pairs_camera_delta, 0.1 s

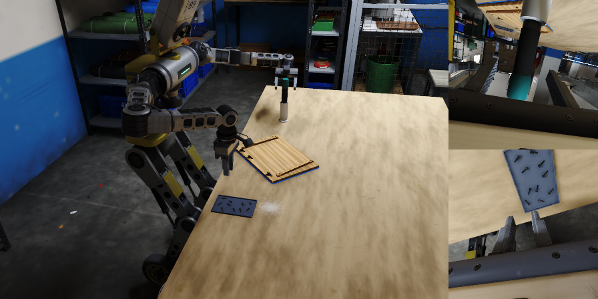R 14 70 1366, 4 86 51, -37 49 -79, 26. L 297 -304 1894, -16 75 -64, 98 6 -17, 78. Base. Camera 888, -4 -86 -51

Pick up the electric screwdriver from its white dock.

R: position x=+0 y=+0 z=+0 | L: position x=-1 y=-21 z=-8 rotation rx=+10.8 ry=+0.7 rz=-2.0 | base forward=+0 left=+0 turn_left=+0.0
